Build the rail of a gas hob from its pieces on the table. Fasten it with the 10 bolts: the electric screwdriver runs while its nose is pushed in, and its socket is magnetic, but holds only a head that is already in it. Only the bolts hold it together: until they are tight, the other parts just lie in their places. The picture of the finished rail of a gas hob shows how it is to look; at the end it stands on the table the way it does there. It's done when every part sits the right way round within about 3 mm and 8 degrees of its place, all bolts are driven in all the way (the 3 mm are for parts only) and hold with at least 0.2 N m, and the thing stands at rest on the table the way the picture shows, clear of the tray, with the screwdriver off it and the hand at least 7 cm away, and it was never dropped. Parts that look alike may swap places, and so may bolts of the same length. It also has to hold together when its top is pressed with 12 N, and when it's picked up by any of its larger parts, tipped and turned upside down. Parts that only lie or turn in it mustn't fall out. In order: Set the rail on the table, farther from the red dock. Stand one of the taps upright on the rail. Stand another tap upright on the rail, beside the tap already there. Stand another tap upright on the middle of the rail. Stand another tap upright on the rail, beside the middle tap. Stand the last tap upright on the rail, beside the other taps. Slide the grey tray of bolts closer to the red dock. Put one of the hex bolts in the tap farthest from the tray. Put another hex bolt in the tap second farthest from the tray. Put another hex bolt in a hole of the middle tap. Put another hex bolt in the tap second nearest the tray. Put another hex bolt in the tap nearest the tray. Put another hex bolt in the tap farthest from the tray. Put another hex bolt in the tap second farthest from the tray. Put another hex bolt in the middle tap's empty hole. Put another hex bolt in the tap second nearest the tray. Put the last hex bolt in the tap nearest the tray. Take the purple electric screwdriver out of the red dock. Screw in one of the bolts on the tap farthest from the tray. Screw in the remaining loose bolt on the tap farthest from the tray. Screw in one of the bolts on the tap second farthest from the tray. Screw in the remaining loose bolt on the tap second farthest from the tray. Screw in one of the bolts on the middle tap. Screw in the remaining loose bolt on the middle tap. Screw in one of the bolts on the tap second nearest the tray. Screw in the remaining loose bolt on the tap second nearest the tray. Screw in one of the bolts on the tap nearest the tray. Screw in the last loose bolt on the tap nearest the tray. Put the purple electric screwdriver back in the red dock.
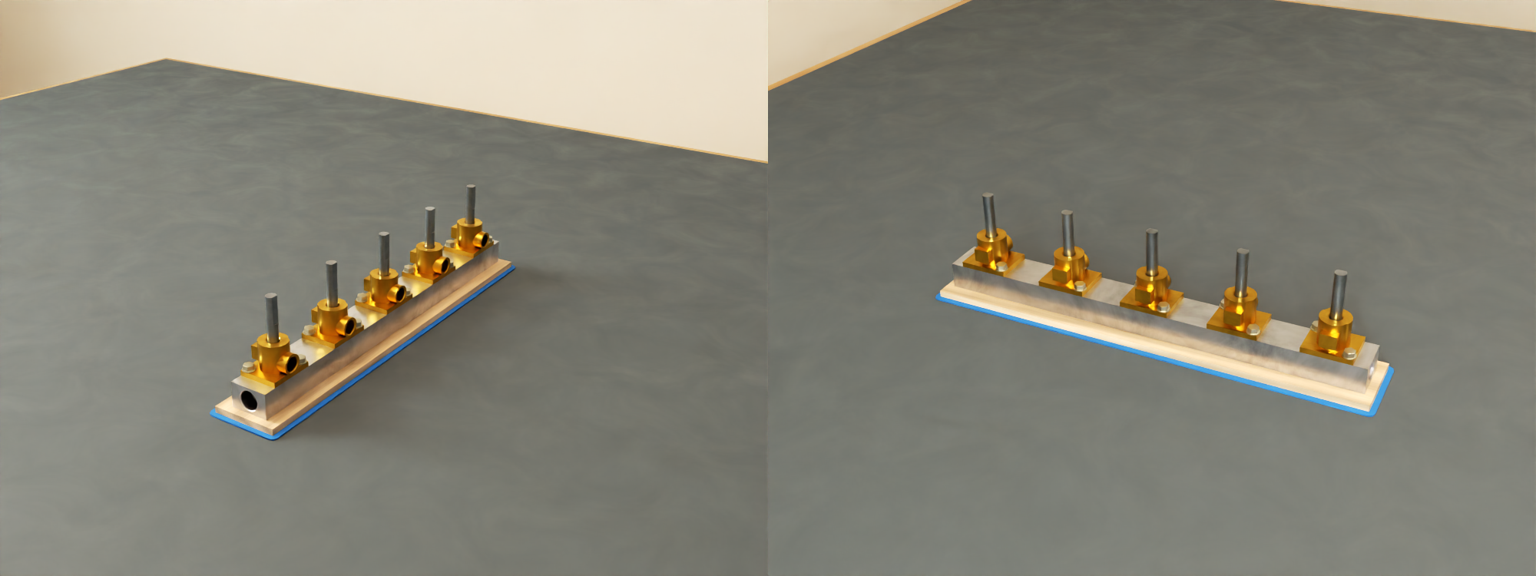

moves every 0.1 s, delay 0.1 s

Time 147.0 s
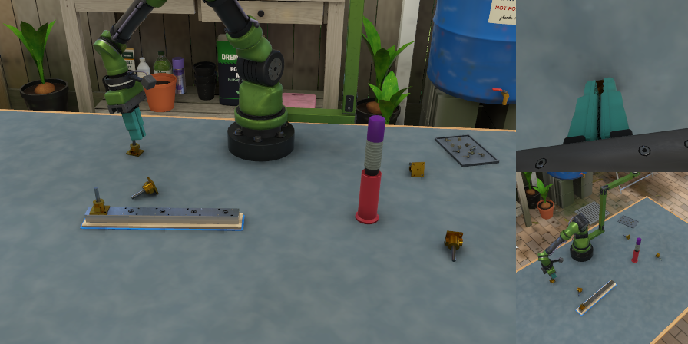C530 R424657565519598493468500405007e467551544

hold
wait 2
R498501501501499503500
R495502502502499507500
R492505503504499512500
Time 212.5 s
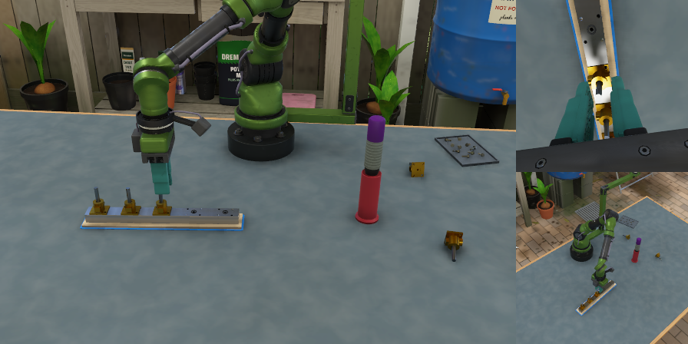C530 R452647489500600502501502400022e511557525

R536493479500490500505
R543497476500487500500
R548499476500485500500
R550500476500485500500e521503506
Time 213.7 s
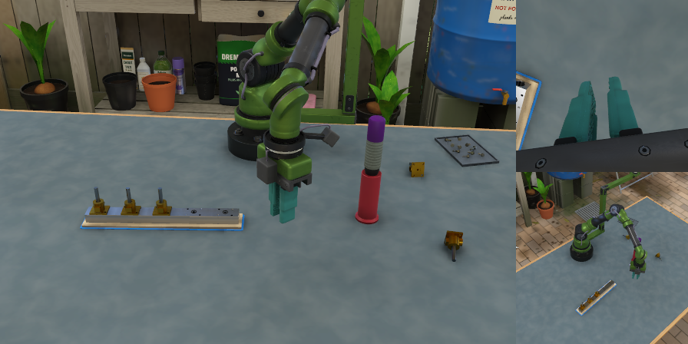C530 R511646462499600501559502419017e532561530

R551507486500485500500
R552507489500485500500e517515498
R553507491500485499500
R554507492499485499500
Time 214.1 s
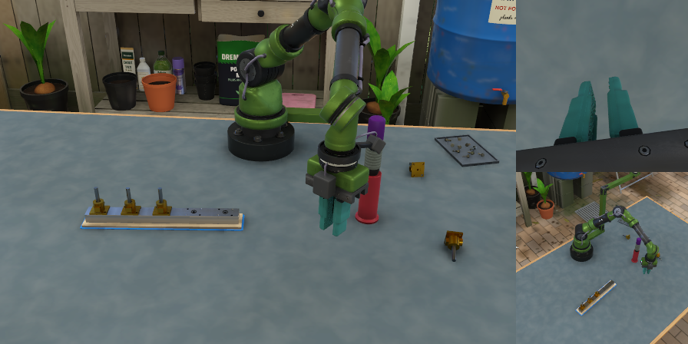C530 R533649456499600501576501434017e538566529

R554508493499485499500
R554509495500485500500
R553509497500485500500
R553510498499485499500
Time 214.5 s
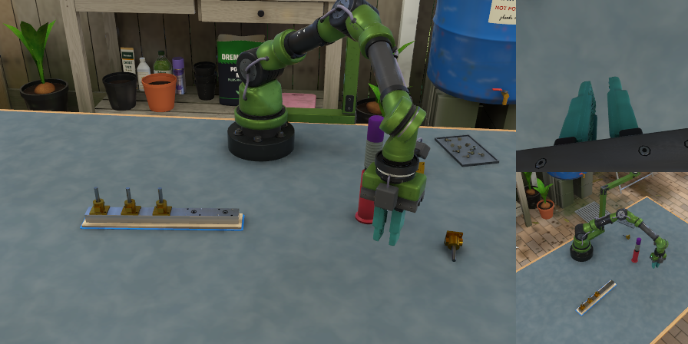C530 R556653453499600501588501453017e544574527

R552511500499486499500
R548512502500488499500
R542513504500489500500
R533513505500492500500
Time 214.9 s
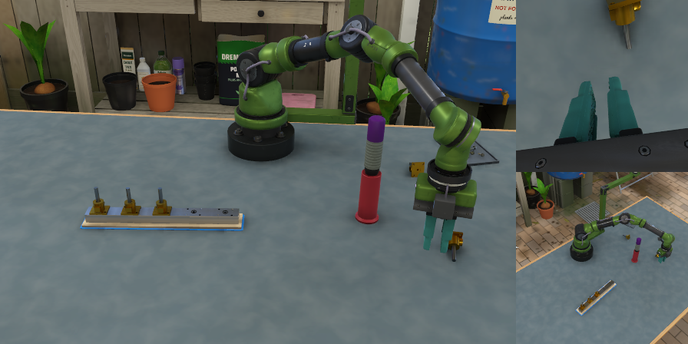C530 R578658454500600500596500472017e549584525

R524512505500495499500
R514509503
hold
hold
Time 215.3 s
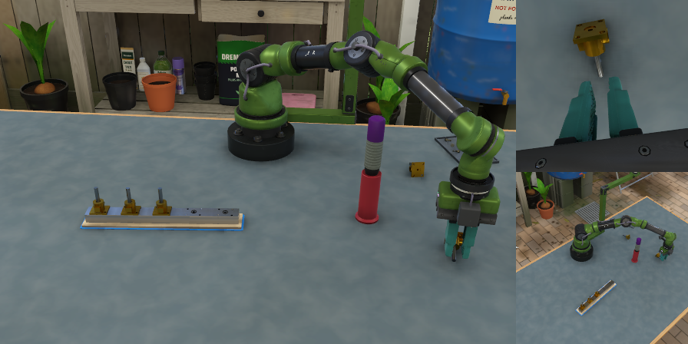C530 R587662456500600500598500478017e552591524

R500500500
hold
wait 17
R500503500
R500508501e504505502
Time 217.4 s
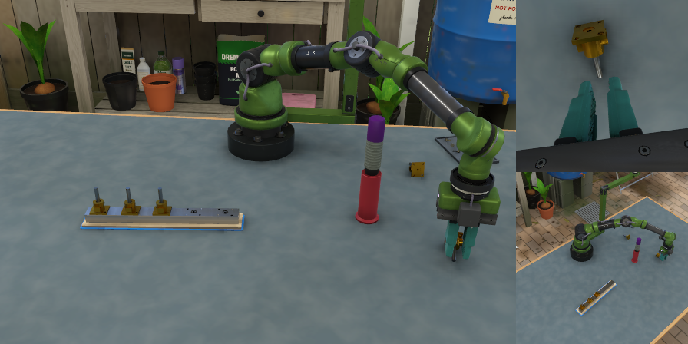C530 R587662456500600500597500478017e552591524

R500513501
R499514501
R498511500
R499506500
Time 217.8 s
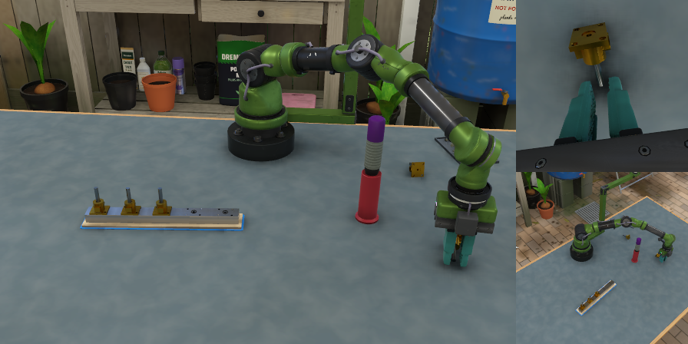C530 R586667456500600500597500478017e553593524

hold
R500501500
R500500500500500500483
R500500500
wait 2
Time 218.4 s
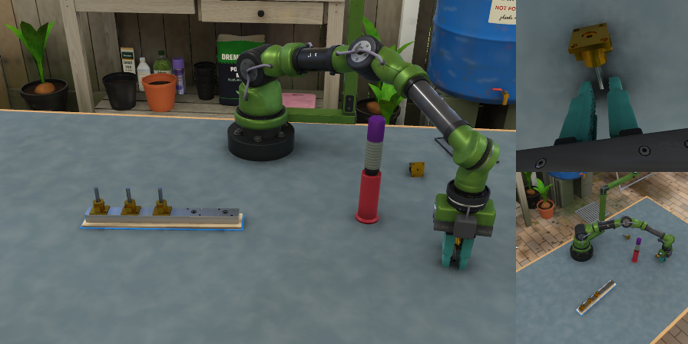C530 R586668456500600500597500478017e553594524

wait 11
R500500500500500500509
hold
hold
R500498500499500500500
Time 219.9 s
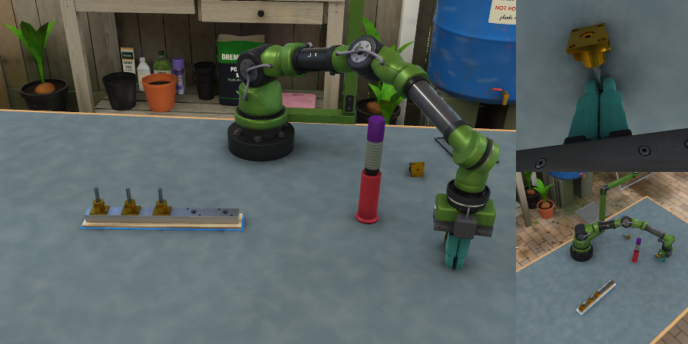C530 R586668456500600500597500478006e553594524

R500495501498500501500
R501490503497499501500e500486506
R502486505497499501500
R502484508496500501500e499477511
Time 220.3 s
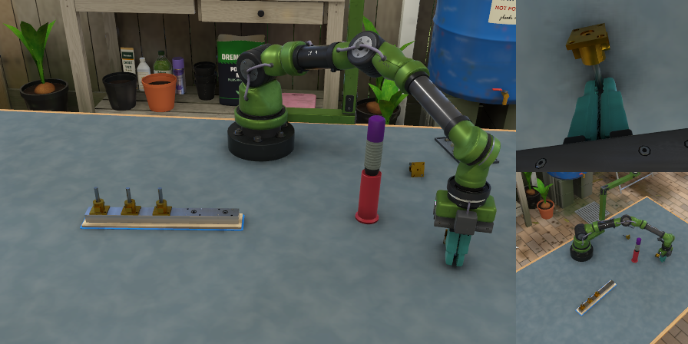C530 R586666457499600498598500478007e554591526

R502483510495500501509
R504485512495500501500e498476514
R504489514496500502500
R505492516496500502500e498481514
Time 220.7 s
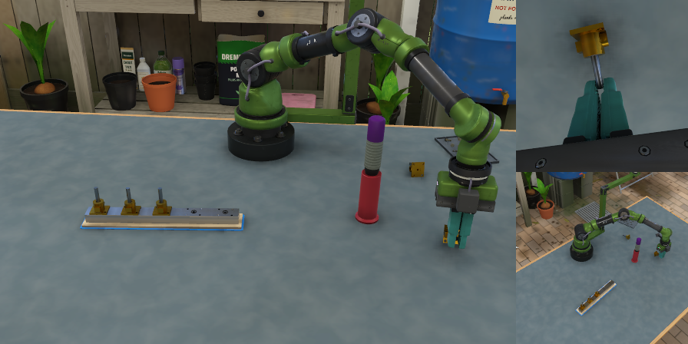C530 R588660460498600491598500478007e553581532

R505494517496500501500
R504497516496500501500e496484511
R503499514497500501500e494486507
R503500512497500501500e494489504
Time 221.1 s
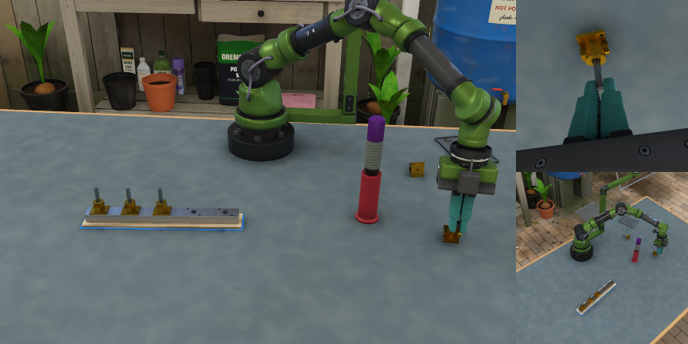C530 R589657467496599484598501478007e552573538

R503501510497500501500
R503501508498500500500e497494503
R502501506499500500500
R501501503499500500500
